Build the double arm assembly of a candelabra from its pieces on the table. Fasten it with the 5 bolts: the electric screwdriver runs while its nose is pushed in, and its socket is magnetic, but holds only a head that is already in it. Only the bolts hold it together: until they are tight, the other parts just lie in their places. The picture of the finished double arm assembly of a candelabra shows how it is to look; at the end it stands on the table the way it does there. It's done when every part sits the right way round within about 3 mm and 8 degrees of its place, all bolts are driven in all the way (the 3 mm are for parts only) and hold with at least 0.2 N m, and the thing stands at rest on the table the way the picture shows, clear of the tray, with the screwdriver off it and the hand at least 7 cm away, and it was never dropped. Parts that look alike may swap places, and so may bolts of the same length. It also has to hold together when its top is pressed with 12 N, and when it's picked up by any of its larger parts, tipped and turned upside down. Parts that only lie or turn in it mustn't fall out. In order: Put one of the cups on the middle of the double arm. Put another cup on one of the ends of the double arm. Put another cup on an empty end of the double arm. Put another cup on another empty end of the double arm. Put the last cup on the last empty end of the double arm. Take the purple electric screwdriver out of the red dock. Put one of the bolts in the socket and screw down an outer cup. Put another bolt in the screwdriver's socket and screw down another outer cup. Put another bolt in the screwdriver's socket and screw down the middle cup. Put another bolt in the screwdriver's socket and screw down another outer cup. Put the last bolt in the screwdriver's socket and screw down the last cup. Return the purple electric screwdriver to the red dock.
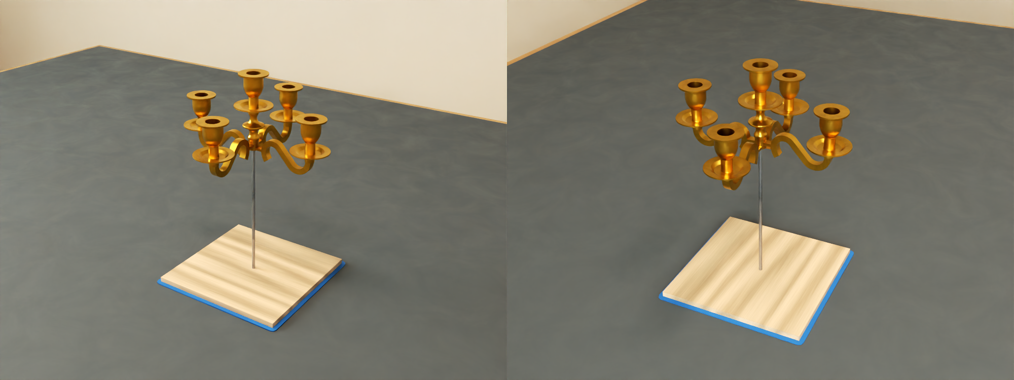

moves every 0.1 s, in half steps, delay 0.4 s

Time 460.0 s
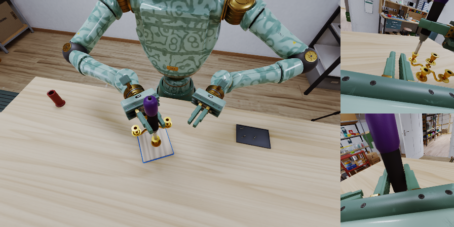C556 R495605309553499416416501447029e407606397 L521620321440510421420501560010e624598374

L498548547499478497500
L485568552500470496500
L472580553500464496500
R500506500 L459586548506464496500e397618519
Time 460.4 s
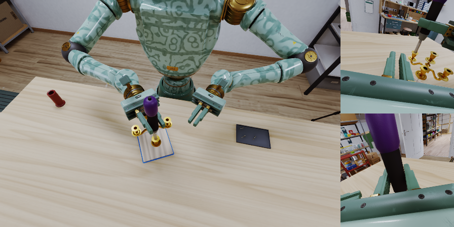C556 R495605309554499416416501446029e406605397 L522621323441509419419502559010e623601375

L448586542513468495500
L436582530522478494500
L426576522531488493500
L417570512535498493500
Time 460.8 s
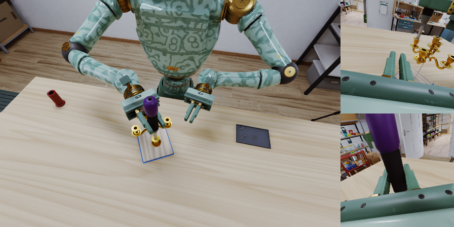C556 R495605308553499415415501447029e406605397 L519633333458510410410504543010e613617377

R500506500 L412568505536504491500
L425560489532506491500
L445554471524506495500
L469540464514506497500e475482470
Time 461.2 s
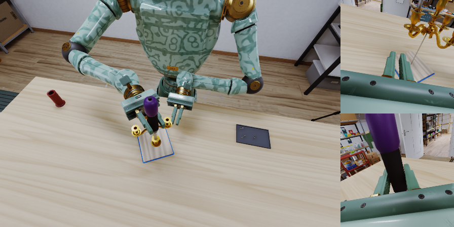C556 R495605309553499415415501447029e407606397 L504653340475529408404503527010e587637382

L485524468
L494512478
R499506502 L498504488
L500504496
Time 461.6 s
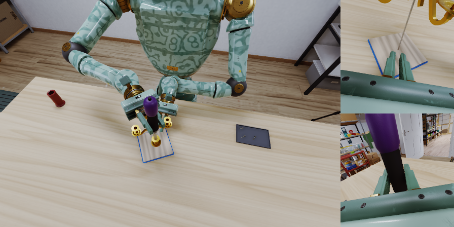C556 R495605309553499416416501446029e407606397 L489666336474548416405502530010e575636379

R500506500 L501506498
R500504500502500501500 L500508500
R500504500 L500508500
R500506500 L500506500
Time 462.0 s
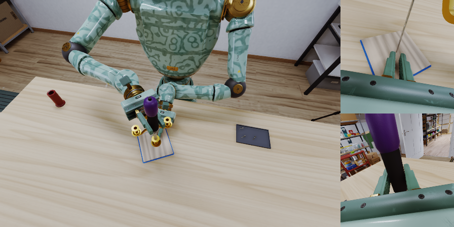C556 R495606309554498416416501446029e407606397 L488668332473549417405502532010e574635377

L500506500
L500508500
R500506500 L500510500
R500508500
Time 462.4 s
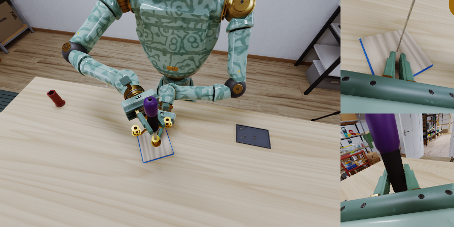C556 R495606309554499416416501446029e406606397 L488670332473549417405502532010e574635377

hold
hold
hold
hold
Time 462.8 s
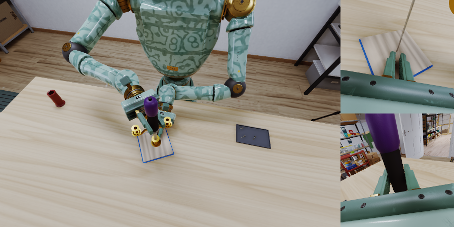C556 R495606309554499416416501446029e407606397 L488670332473548416405501532010e574635377

hold
hold
hold
R500506500
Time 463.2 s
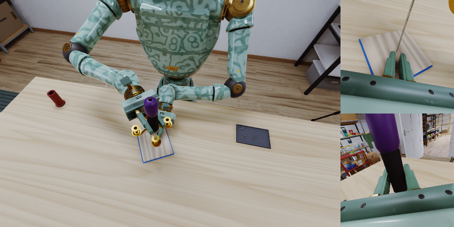C556 R495606309554499416416500446029e407606397 L488670332473548416405501532010e574635377

hold
hold
hold
hold
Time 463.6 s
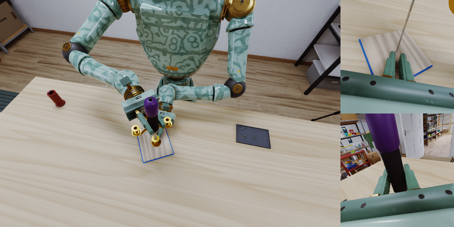C556 R495606309554499416416500446029e406606397 L488670332473548416405501532010e574635377

hold
hold
hold
hold
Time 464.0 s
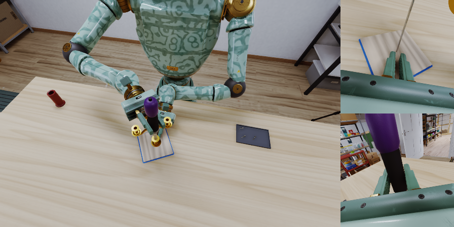C556 R495606309554499416416500446029e407606397 L488670332473548416405501532010e574635377

hold
hold
hold
hold
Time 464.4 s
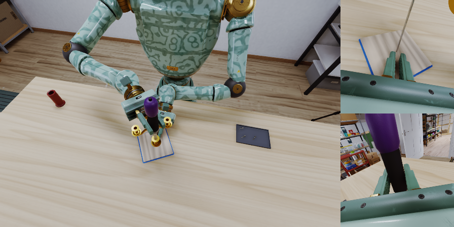C556 R495606309554499416416500446029e407606397 L488670332473548416405501532010e574635377

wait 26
R500508500
hold
hold
hold
hold
hold
